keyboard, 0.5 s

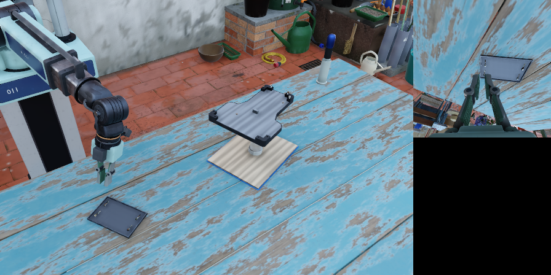R -296 778 729, -21 96 -17, 92 13 -37, 11. Base. Camera 878, 0 65 76, 100 0 0

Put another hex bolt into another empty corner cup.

> a3 f29 s3 i6 e2 l9
